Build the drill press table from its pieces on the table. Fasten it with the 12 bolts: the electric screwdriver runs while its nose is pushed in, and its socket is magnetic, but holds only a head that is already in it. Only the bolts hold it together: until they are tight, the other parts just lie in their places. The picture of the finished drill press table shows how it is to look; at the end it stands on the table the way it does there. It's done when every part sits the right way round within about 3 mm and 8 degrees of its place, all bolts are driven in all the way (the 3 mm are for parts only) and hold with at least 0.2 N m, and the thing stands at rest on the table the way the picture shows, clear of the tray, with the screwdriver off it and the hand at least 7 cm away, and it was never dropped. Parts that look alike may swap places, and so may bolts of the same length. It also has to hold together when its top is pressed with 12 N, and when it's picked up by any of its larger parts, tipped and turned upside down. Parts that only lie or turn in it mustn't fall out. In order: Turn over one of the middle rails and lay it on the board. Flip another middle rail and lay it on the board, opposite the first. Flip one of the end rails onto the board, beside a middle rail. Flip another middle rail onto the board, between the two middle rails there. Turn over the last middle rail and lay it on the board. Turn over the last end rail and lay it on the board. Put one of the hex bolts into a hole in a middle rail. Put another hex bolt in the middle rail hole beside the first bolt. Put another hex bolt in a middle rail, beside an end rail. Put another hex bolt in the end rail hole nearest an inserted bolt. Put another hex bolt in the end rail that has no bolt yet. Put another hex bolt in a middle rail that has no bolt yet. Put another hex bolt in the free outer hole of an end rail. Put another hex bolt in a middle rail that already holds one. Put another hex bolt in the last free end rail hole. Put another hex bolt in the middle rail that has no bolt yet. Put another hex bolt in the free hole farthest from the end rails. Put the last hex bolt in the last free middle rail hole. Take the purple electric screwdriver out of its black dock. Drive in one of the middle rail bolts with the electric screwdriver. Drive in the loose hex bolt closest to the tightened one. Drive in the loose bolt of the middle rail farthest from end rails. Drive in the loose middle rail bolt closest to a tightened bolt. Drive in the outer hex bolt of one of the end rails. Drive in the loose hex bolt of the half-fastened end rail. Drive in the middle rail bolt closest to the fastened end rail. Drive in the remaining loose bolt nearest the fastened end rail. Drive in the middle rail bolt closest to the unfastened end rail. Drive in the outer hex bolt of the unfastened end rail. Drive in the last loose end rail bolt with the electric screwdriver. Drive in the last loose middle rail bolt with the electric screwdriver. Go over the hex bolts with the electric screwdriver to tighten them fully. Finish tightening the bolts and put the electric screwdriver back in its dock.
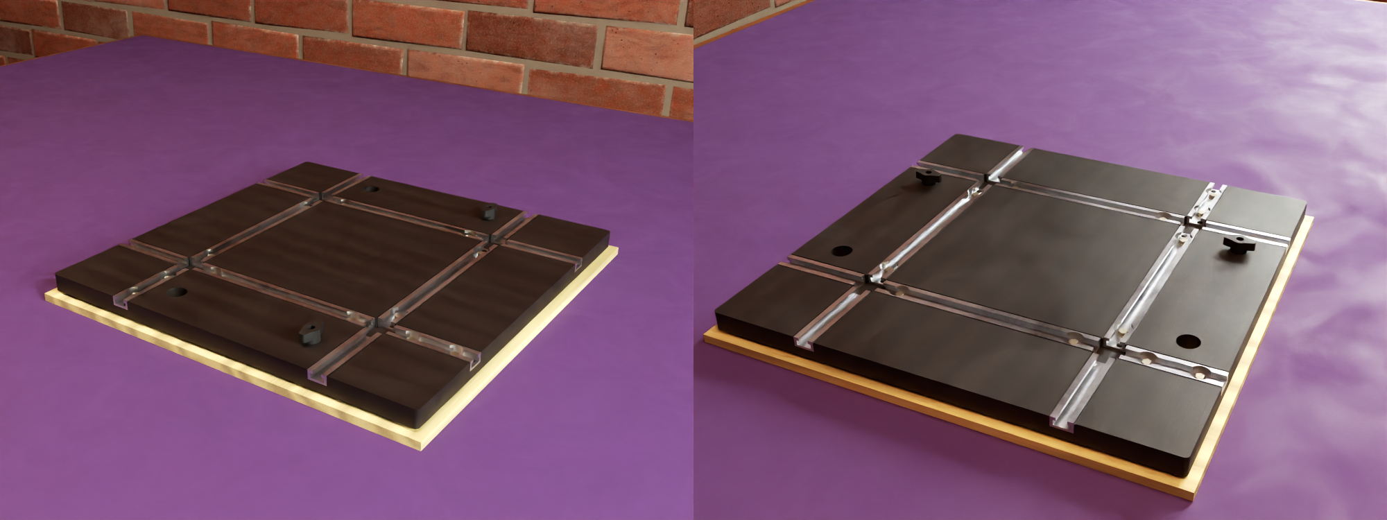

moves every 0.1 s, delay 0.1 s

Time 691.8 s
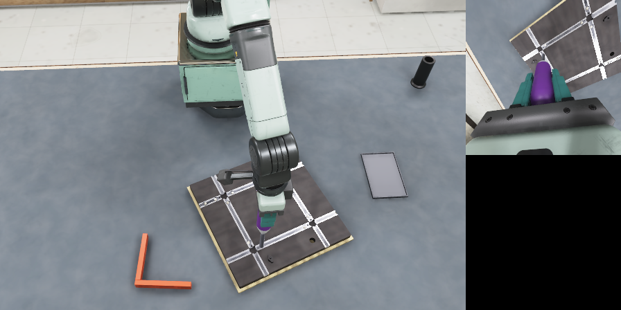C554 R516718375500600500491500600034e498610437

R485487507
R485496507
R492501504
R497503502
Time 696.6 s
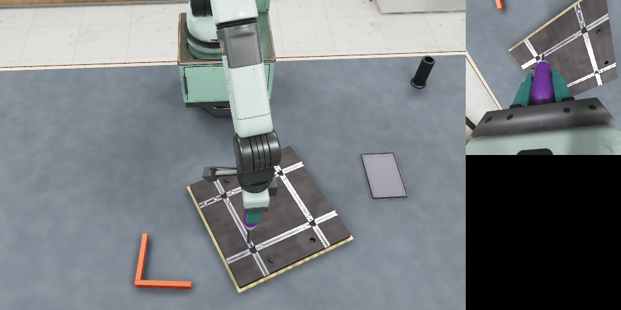C554 R509722377500600501491499600034e495609436

hold
hold
hold
hold
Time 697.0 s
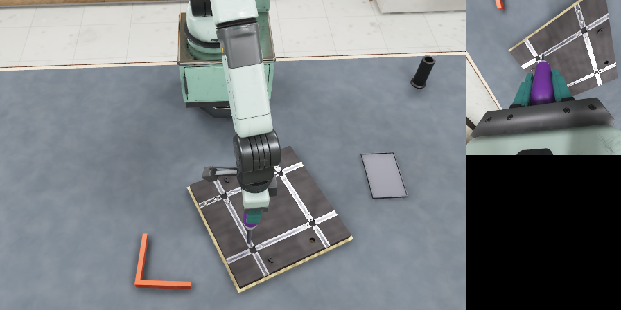C554 R509722377500600501491499600034e495609436

hold
hold
hold
hold
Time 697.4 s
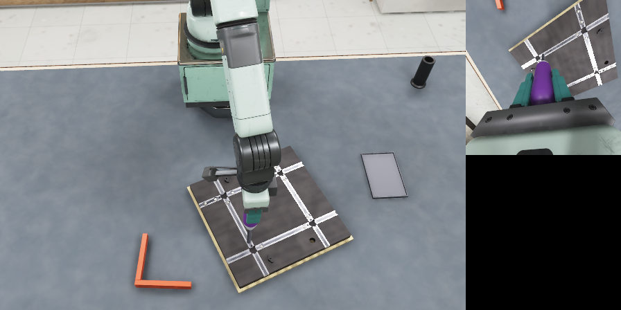C554 R509722377500600501491499600034e495609436

hold
R500502501
R500500501
R500497500
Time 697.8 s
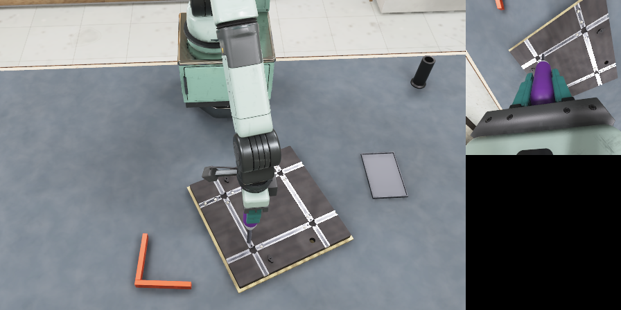C554 R509721377500600500491500600034e495609437

R500495500
R500493500
R501490501
R504489500
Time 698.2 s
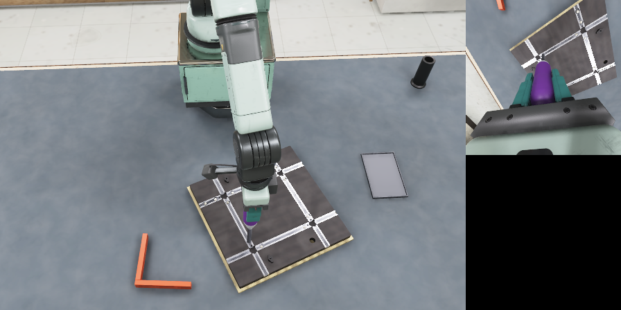C554 R509719377500600500491500600034e494608438

R506489500
R504493500
hold
hold
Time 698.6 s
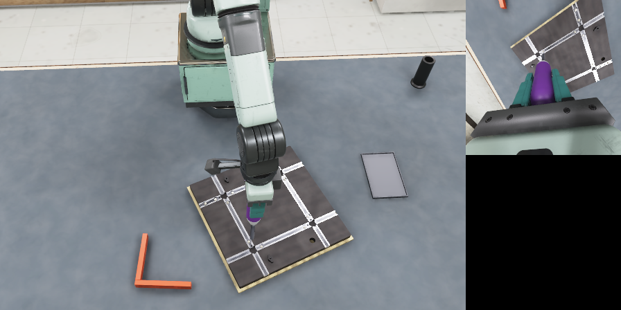C554 R510716377500600500491500600034e495606439

hold
hold
hold
hold
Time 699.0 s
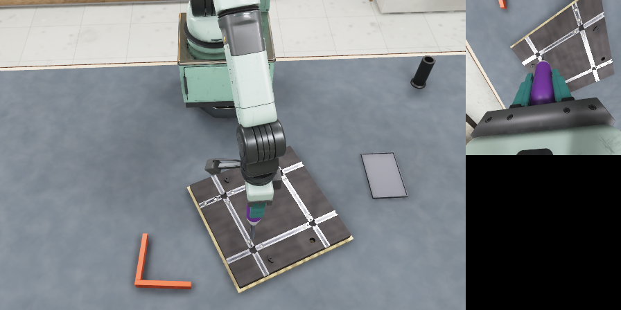C554 R510716377500600500491500600034e495606439

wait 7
R500500500
R497504499
R495507499
R496507499
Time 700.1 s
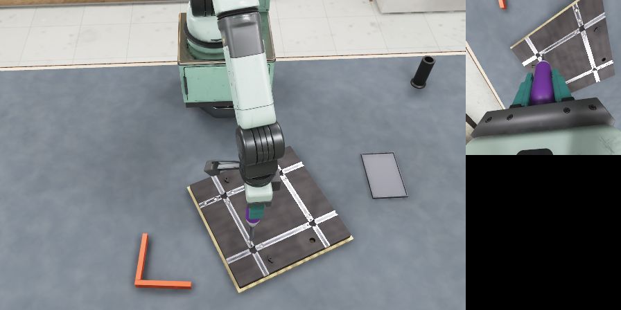C554 R510718377500600500491500600034e495607439

R499506499
R500504499
R500502500
R500502500
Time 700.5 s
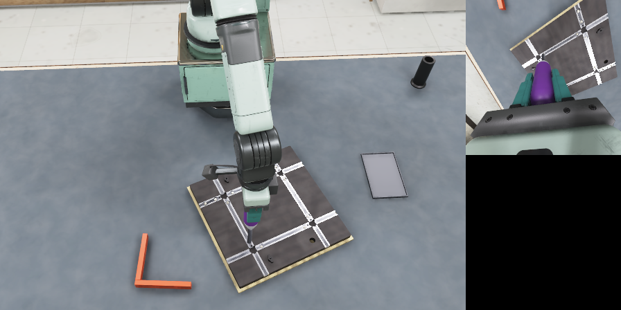C554 R509720377500600500491500600034e494609437

R501501499
R501500498
hold
R500501499
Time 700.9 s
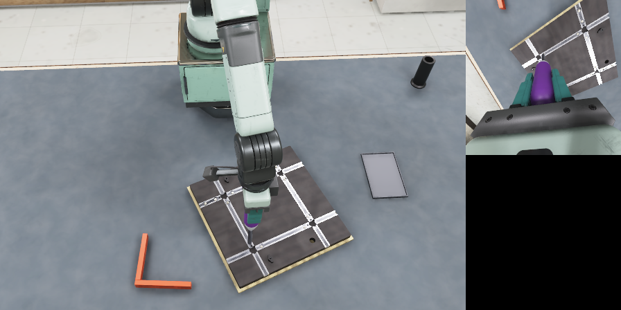C554 R509721376500600500491500600034e495609437

R501500498
hold
R500499500
R499498502
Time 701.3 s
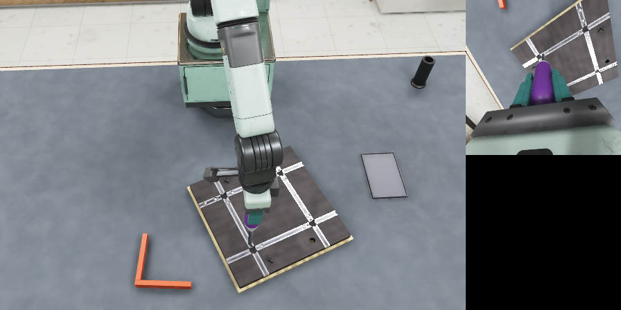C554 R509721376500600500491500600034e495609436

R499498503
R499499502
R499500502
hold
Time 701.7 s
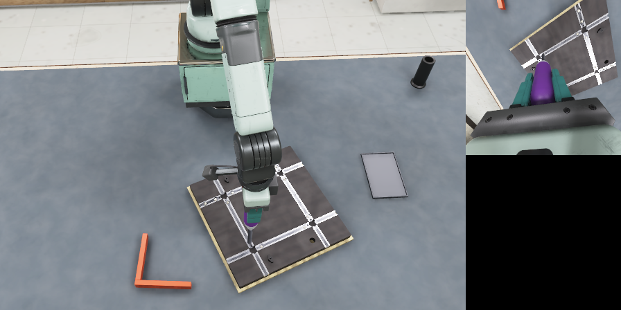C554 R509721377500600500491500600034e494609437

R500500501
R500502500
R500503500
R500504500
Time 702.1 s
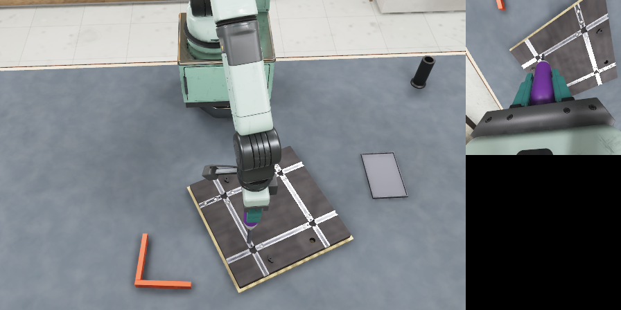C554 R509721377500600500491500600034e494609437

R500505500
R500505500
hold
R500504501
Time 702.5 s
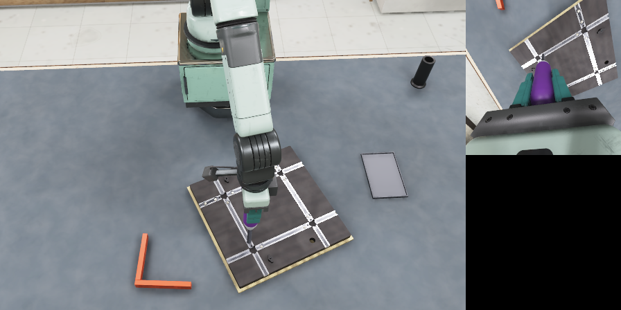C554 R509722377500600500491499600034e494609436

hold
R500504500
hold
hold
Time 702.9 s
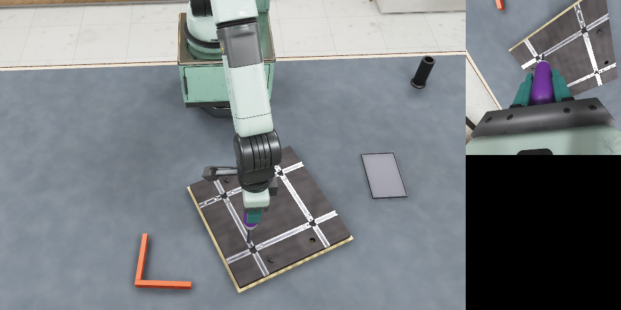C554 R509722377499600501491499600034e495609436

hold
hold
hold
hold
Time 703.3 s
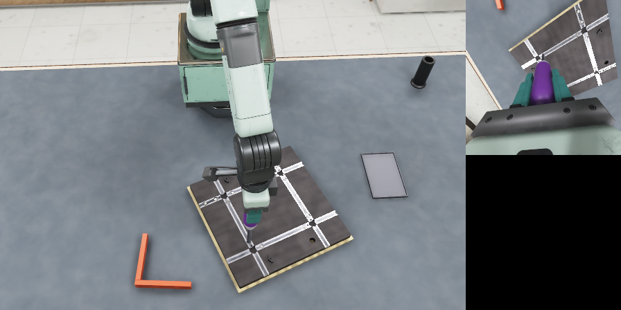C554 R509722377500600501491499600034e495609436

hold
hold
hold
R501503500
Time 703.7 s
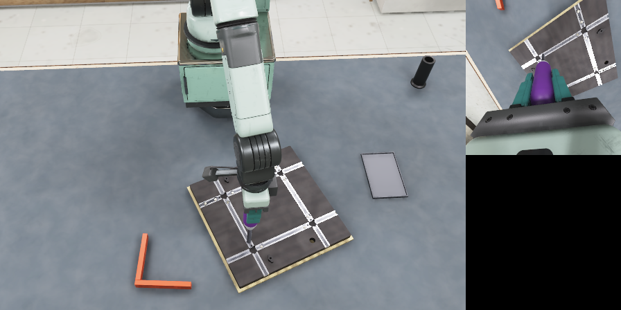C554 R509722377500600501491499600034e495609436

R501500500
R500498500
R500496500
R500494500
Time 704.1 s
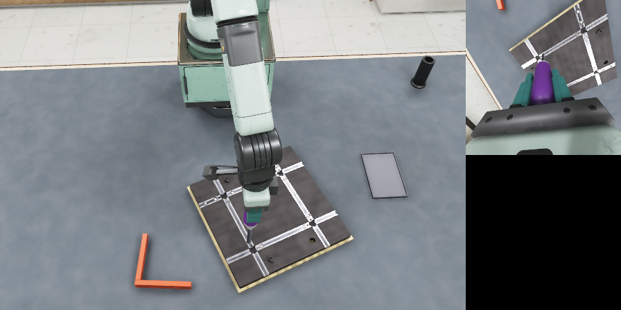C554 R509721377500600500491500600034e494609437

R500491499
R502490500
R505490501
R505492501
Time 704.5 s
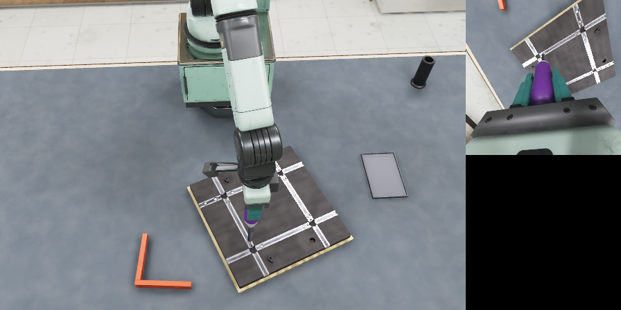C554 R510717377500600500491500600034e494607439

R502496500
hold
hold
hold
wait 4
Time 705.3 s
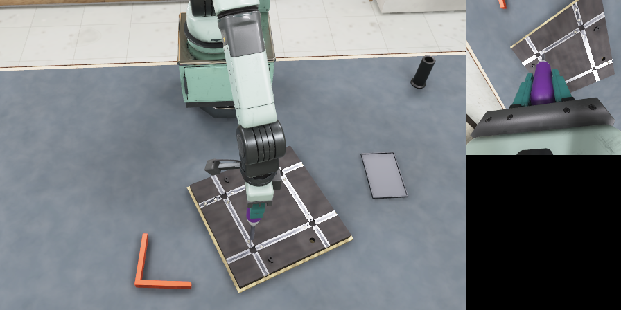C554 R510716377500600500491500600034e495607439

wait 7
R498501499
R495505498
R495507498
R498507499
R500505500
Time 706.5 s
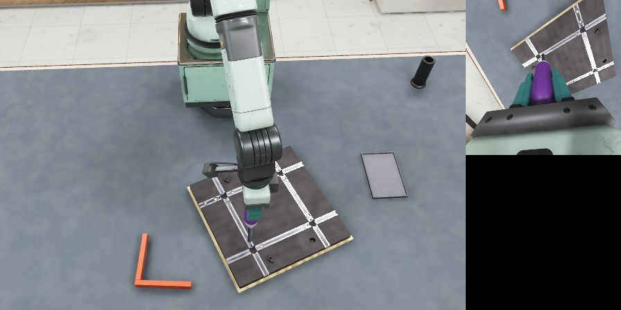C554 R509719377500600500491500600034e494608437

R500503500
R500502500
R500502500
hold
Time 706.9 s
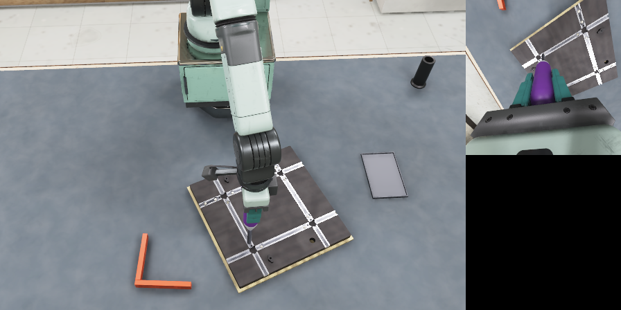C554 R509721376500600500491500600034e494609437

R500501499
hold
R500501498
R500500499
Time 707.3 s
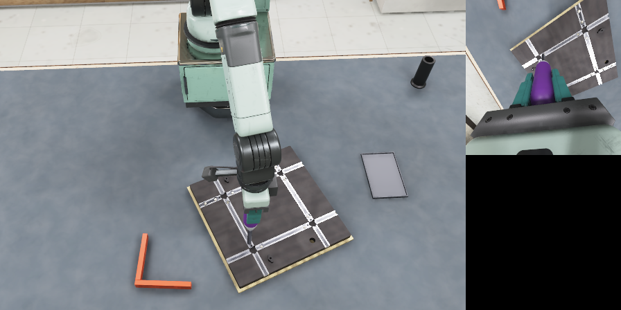C554 R509721376500600500491500600034e494609436

R501499500
R501498502
R500498503
hold
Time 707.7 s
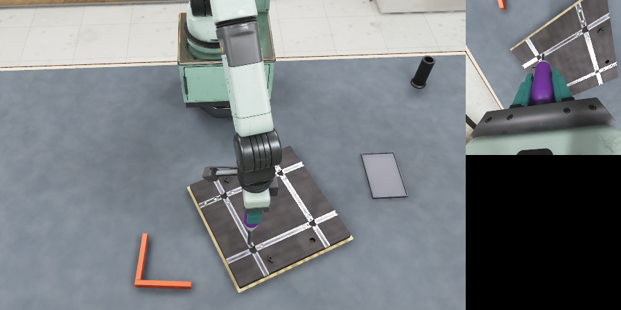C554 R509721376500600500491500600034e494609437

R500499502
R500500501
hold
R500501500
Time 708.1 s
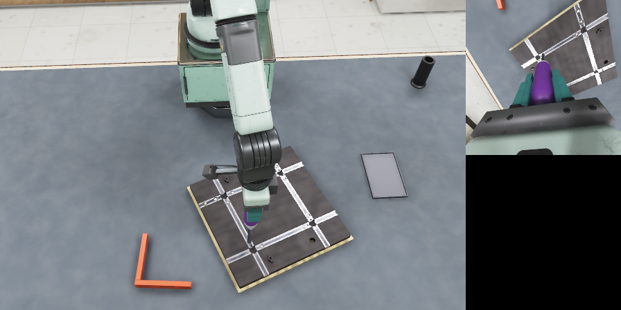C554 R509721377500600500491500600034e494609437

R500502501
R500504501
R500505501
R501506500
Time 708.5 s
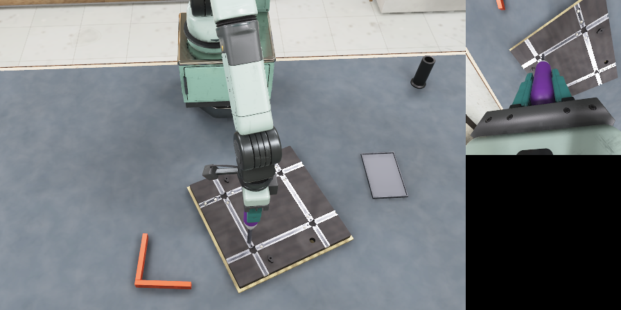C554 R509721377500600500491500600034e494609437

R501506501
hold
R500504500
hold
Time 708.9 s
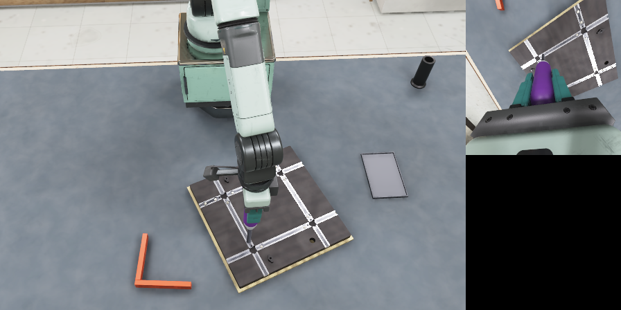C554 R509722377499600500491500600034e495609436

hold
hold
hold
hold
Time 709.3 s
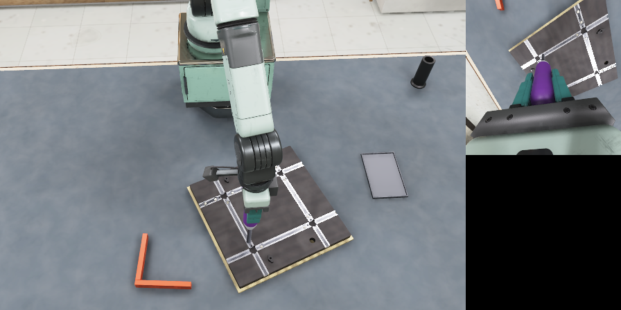C554 R509722377499600501491499600034e495609436

hold
hold
hold
hold
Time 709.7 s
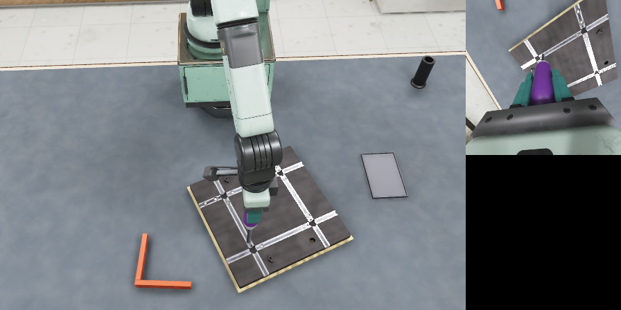C554 R509722377499600501491499600034e495609436

hold
hold
R500502500
R500500500
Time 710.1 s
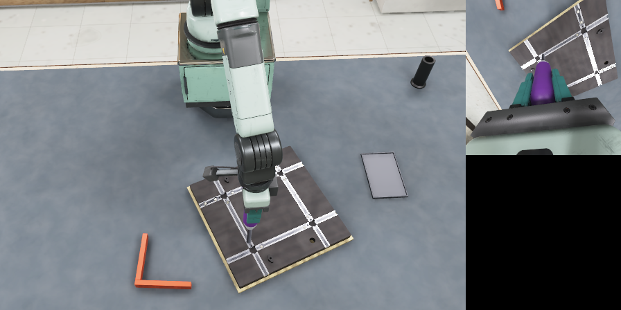C554 R509722377499600501491499600034e495609436

R500498500
R500498500
R501499500
hold
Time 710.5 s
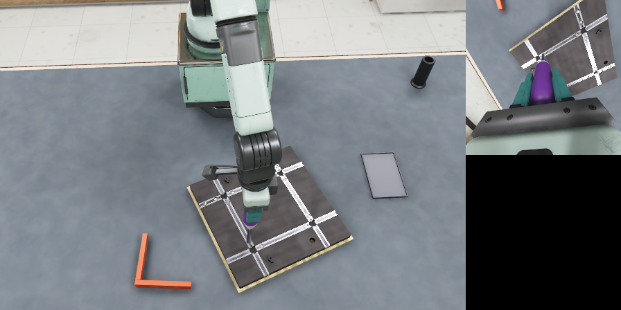C554 R509721377499600500491500600034e494609437

hold
hold
hold
R500500500
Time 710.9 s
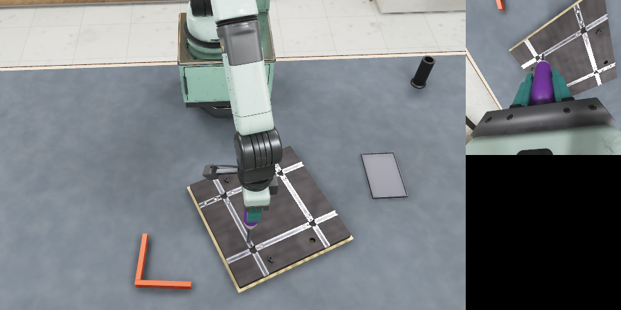C554 R509721377499600500491500600034e494609437

R500502500
R500503500
R500504500
R500505500
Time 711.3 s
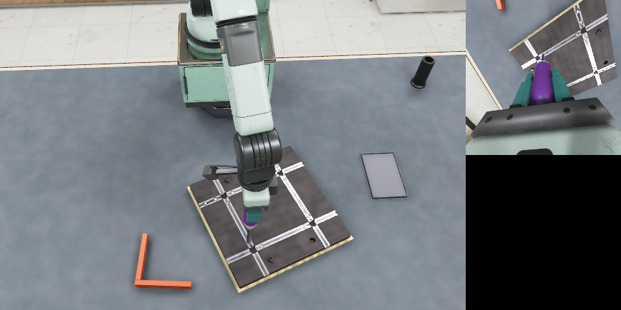C554 R509721377499600500491499600034e494609437

R500505500
R500505500
hold
hold
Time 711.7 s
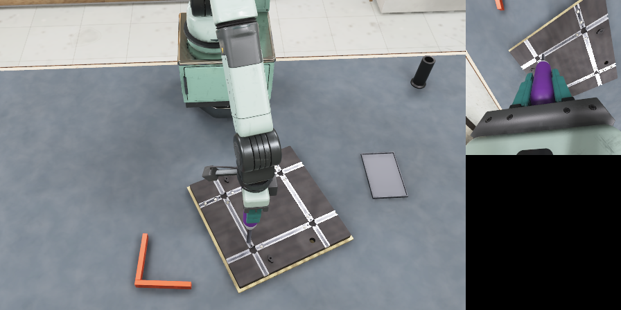C554 R509722377499600501491499600034e494609436

hold
hold
hold
hold
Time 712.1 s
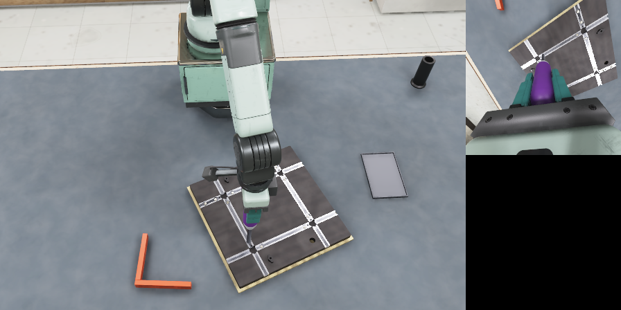C554 R509722377499600501491499600034e494609436

hold
hold
hold
hold
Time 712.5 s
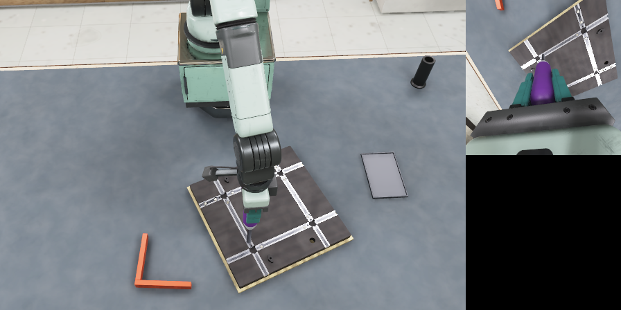C554 R509722377499600501491499600034e494609436

hold
hold
hold
R501501500
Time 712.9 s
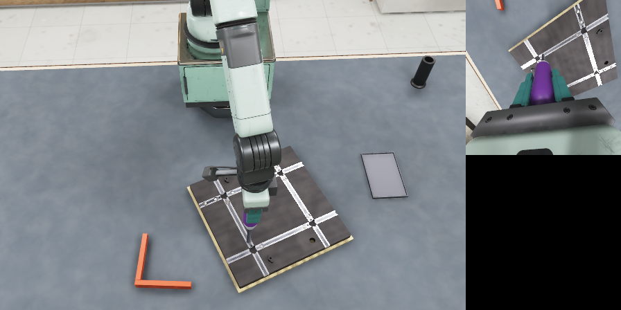C554 R509722377499600501491499600034e494609436

R501498500
R501496500
R500494500
R500492500
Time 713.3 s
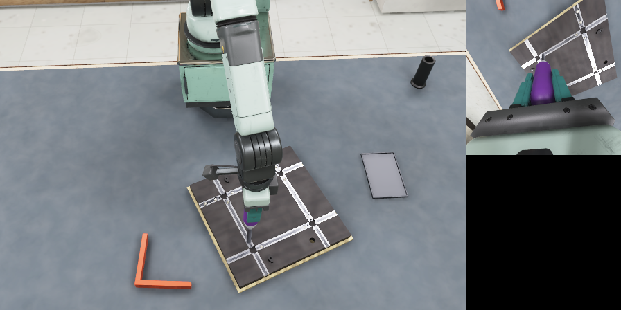C554 R509721377500600500491500600034e494608437

R501490500
R503489500
R505491500
R503495500
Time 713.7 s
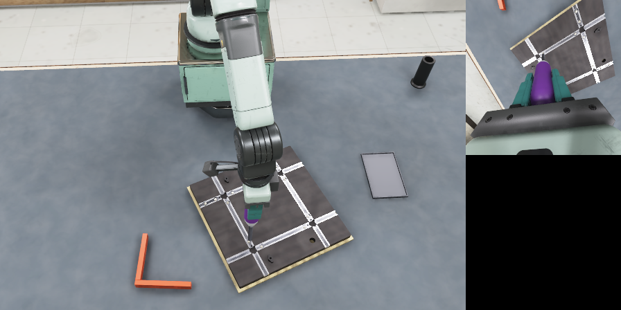C554 R510717377500600500491500600034e494607439

hold
hold
hold
hold
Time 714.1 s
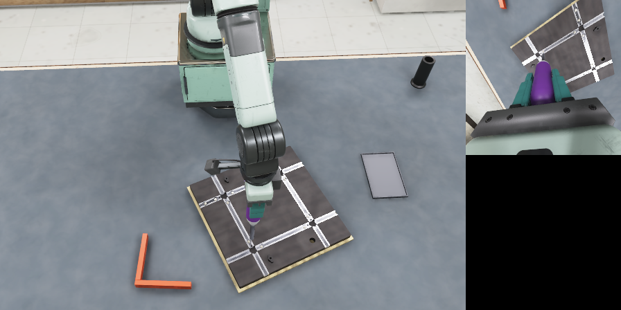C554 R510716377500600500491500600034e494607439

hold
hold
hold
hold
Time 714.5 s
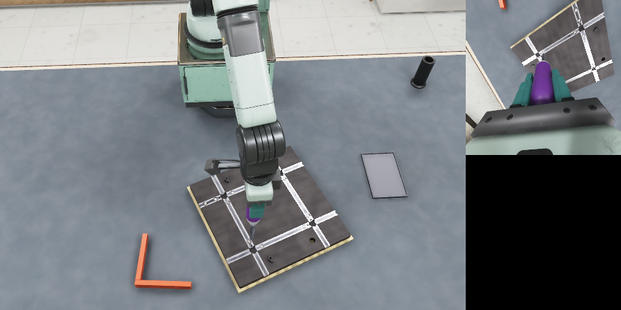C554 R510716377500600500491500600034e494607439

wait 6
R500500499
R497504499
R495508499
R497508499
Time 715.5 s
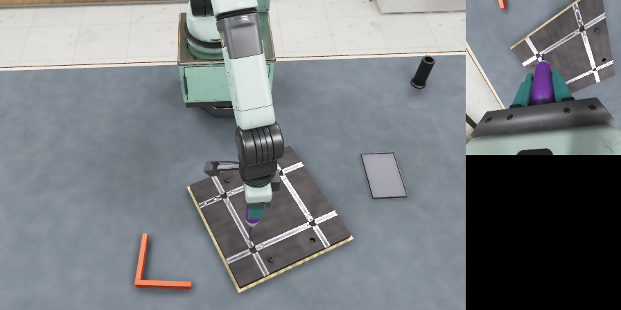C554 R509719377500600500491500600034e494608438

R500505499e504503498
R500503500
R500502500
R499502500
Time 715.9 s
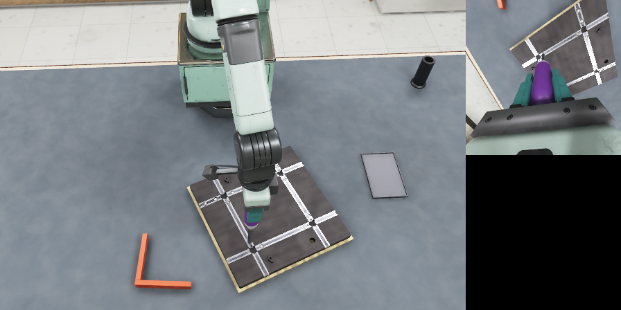C554 R509721377500600500491500600034e495609437

R500501500
R501501499
hold
R501501498
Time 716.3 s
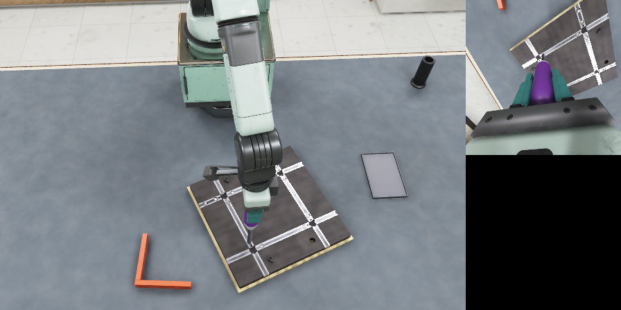C554 R509721377499600501491499600034e495609437

R501500498
R501499499
R500498500
R499498501
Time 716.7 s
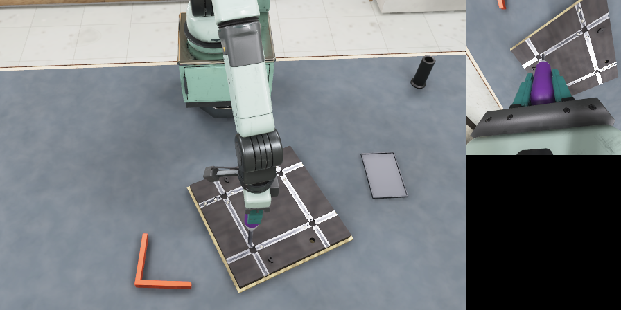C554 R509721376500600500491500600034e495609437

R498499502
R499499502
R499499502
R500500501
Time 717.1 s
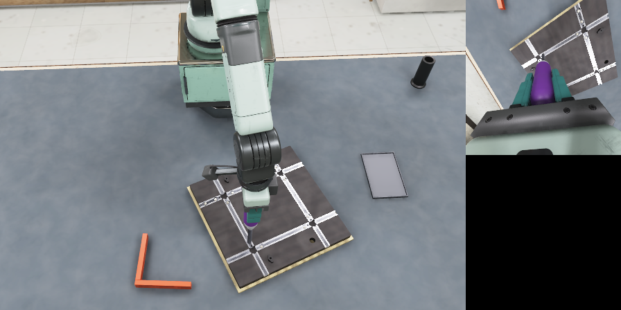C554 R509721377500600500491500600034e495609437

R500501500
R500502500
R500503501
R500505501
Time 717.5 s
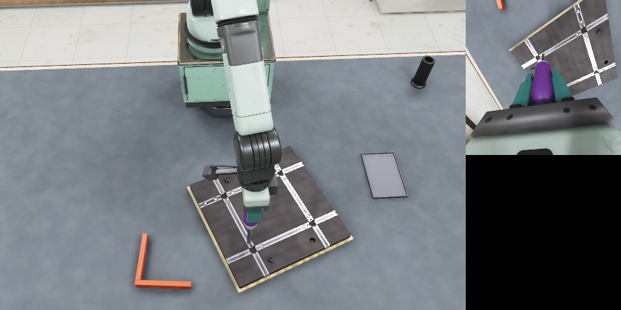C554 R509721377500600500491500600034e495609437

R500505500
R500505500
hold
R500505500
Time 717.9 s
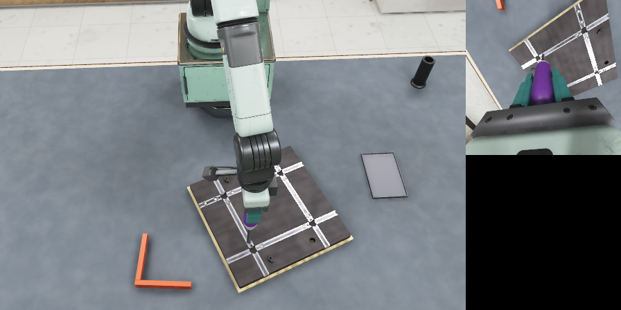C554 R509722377499600500491500600034e495609437

hold
hold
hold
hold
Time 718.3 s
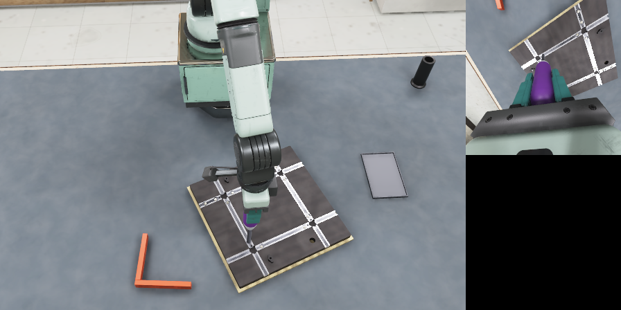C554 R509722377499600501491499600034e495609436

hold
hold
hold
hold
